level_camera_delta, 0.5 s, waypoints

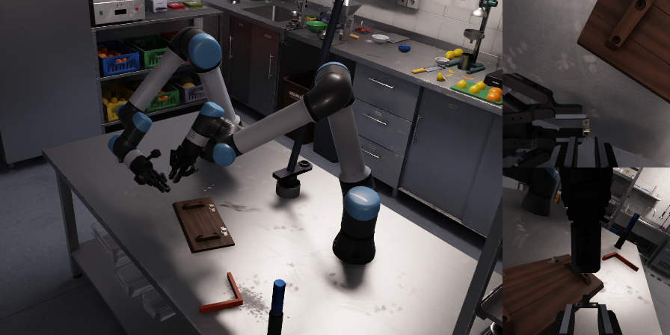R -273 1008 1586, 72 27 -64, -51 -42 -75, 21. L -223 954 1583, -46 87 -17, 73 26 -63, 16. Camera 1892, 3 50 87, 100 -5 0

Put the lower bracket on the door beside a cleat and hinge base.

R500500500500500500479 L486527495500501500500
